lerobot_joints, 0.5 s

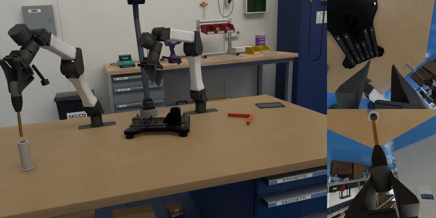R joints -32 31 35 63 90 -1, 499 -571 1064, 67 -41 -62, 51 86 -1, 37. L joints 62 6 75 72 95 -71, 287 -4 1005, 29 -36 -89, 68 -58 45, 54. Camera 1686 -300 1251, -94 22 -26, 24 97 -6
{"right_j1.pos": -31.7, "right_j2.pos": 30.5, "right_j3.pos": 34.6, "right_j4.pos": 63.1, "right_j5.pos": 89.8, "right_j6.pos": -1.0, "right_grip.pos": 50, "left_j1.pos": 61.7, "left_j2.pos": 5.9, "left_j3.pos": 75.0, "left_j4.pos": 72.2, "left_j5.pos": 94.9, "left_j6.pos": -71.2, "left_grip.pos": 72}

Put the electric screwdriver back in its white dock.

{"right_j1.pos": -32.1, "right_j2.pos": 31.5, "right_j3.pos": 34.0, "right_j4.pos": 63.2, "right_j5.pos": 90.0, "right_j6.pos": -0.6, "right_grip.pos": 36, "left_j1.pos": 61.7, "left_j2.pos": 5.8, "left_j3.pos": 74.9, "left_j4.pos": 72.2, "left_j5.pos": 94.9, "left_j6.pos": -71.2, "left_grip.pos": 72}
